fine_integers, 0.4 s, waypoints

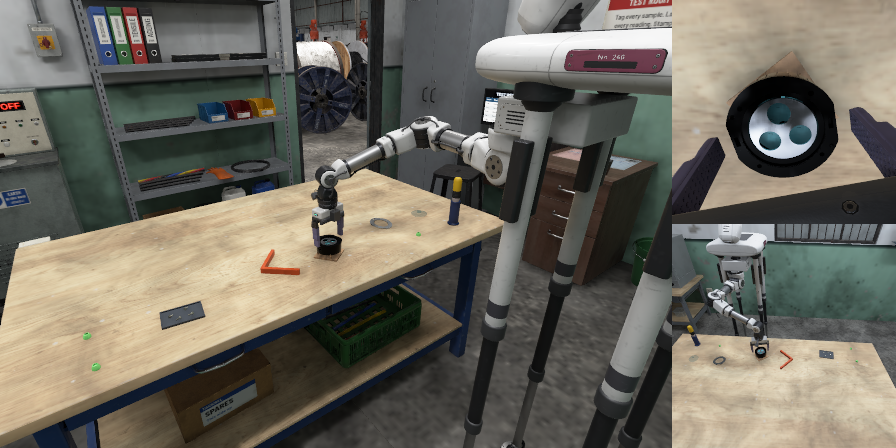R 720 258 69, 0 0 -100, 23 -97 0, 107. Base. Camera -300 898 678, 76 -50 -42, -56 -83 -2
71969,25839,6852,31203,3571,17,10700,0,0,0

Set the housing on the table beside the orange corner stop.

71973,25882,4868,31205,3543,90,9761,0,0,0
